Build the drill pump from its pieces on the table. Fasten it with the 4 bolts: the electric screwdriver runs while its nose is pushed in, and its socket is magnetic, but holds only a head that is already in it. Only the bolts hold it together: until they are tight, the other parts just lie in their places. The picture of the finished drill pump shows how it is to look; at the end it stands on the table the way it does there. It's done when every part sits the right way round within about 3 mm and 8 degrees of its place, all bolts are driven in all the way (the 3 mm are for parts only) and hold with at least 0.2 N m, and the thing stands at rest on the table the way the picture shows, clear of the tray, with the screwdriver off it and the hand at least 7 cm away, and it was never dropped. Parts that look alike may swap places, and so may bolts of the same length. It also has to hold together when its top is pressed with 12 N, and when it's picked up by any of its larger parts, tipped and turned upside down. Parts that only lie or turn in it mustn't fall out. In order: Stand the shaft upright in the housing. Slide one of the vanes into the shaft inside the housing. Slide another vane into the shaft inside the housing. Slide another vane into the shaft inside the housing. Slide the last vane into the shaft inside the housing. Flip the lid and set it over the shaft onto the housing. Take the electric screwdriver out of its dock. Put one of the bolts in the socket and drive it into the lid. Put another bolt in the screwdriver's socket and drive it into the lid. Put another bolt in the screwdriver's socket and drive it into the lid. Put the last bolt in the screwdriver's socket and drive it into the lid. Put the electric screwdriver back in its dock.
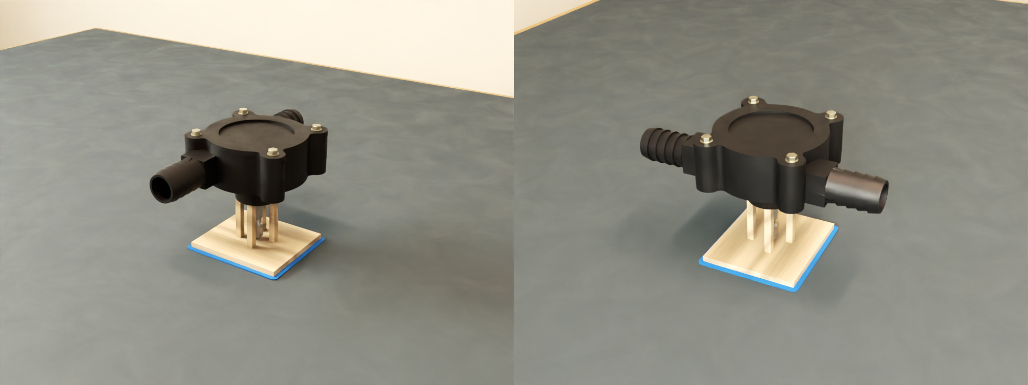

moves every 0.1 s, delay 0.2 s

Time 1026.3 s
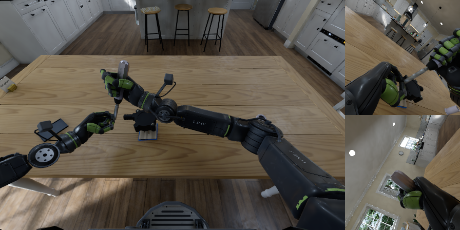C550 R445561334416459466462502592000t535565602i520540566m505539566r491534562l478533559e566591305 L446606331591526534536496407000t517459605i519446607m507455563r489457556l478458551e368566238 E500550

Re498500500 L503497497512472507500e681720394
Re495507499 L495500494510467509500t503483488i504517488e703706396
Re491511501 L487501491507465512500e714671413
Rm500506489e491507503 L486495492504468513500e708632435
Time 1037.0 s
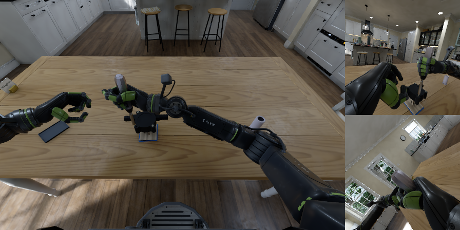C550 R448574325413498450450494587000t535565601i520541566m505539566r490534562l478533558e569598300 L430587328582558507477542412004t517467607i518438608m506457574r490460566l479461560e370574233 E500550

Rl501508492 L496489498502511514500e496478516
L497490498503510514500e498482515
L497492498502509515500e498485514
L497492497502509516500
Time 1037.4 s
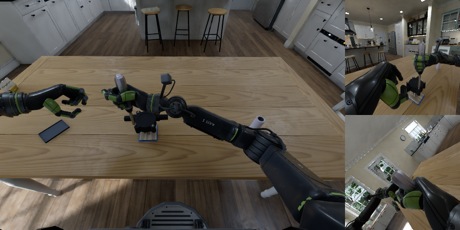C550 R448574325413498450450494587000t535565602i520541566m505539566r490534562l478533558e569598300 L427584328568573496455538419004t517467607i518438608m506457574r490460566l479461560e368564239 E500550

L497491497502508516500
L498490498502507516500e503506516
L498492498502507516500
L497492498503506517500
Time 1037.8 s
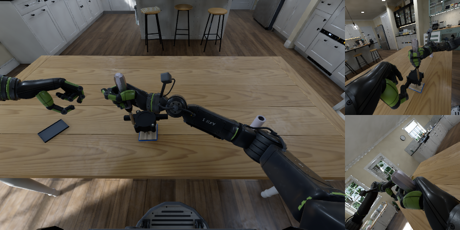C550 R448573324413498450450494587000t535565602i520541566m505539566r490534562l478533558e570597300 L425581327548587491437527427004t517467607i518438608m506457574r490460566l479461560e368562245 E500550

L497493497503505517500
Rr500511493 L497491497503504517500
L498490498503503517500
Rl500508492 L498489499504502517500
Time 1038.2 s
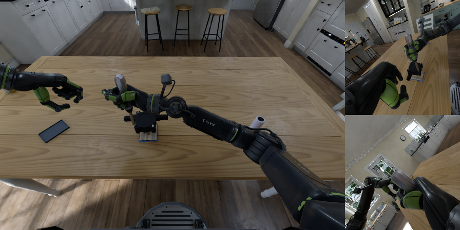C550 R448574324413498450450494587000t535565602i520541566m505539566r491534562l478533558e569598300 L422580326524597491426512433004t517467607i518438608m506457574r490460566l479461560e369565252 E500550

L497489498504501515500
L496489497503500512500
Rr498510493 L495488497503500509500e500493504
L496491498502500506500
